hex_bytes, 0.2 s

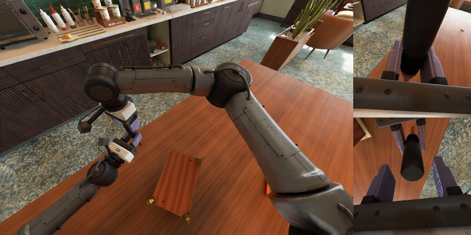R -180 361 239, -1 100 -1, -88 0 47, 60. L -180 461 240, 46 0 89, 89 0 -46, 30. Base. Head -27 54. Camera 643, 0 81 59, 100 0 0

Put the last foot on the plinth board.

7847AC7118028029015B6800800800800800800FFF800800800800800
